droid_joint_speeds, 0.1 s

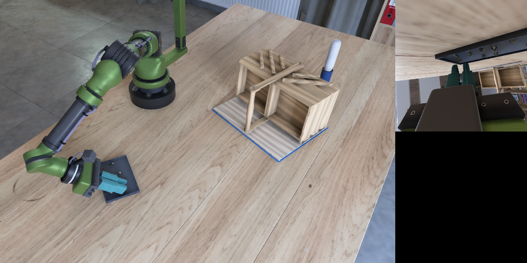R joints 56 64 -39 78 24 125 -20, 219 -389 790, 57 55 -62, -69 72 0, 10. Camera 708 -728 1533, -41 59 -69, 82 57 1

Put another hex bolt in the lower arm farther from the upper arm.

[0.01, 0.03, 0.01, -0.04, 0.02, 0.00, 0.01, 0.89]
